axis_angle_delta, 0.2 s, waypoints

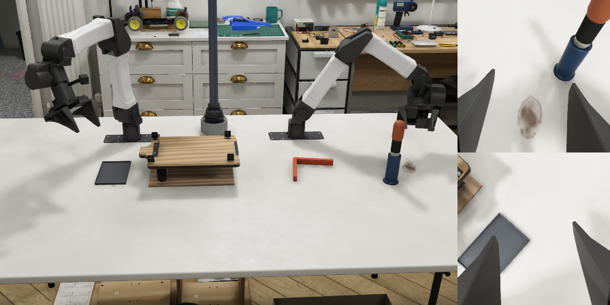R 414 -374 206, 40 36 -84, 78 -62 11, 75. L 315 646 145, 86 -20 -46, -25 -97 -5, 75. Camera 1876 -40 835, -90 5 -44, 5 100 0

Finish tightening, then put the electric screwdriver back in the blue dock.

done
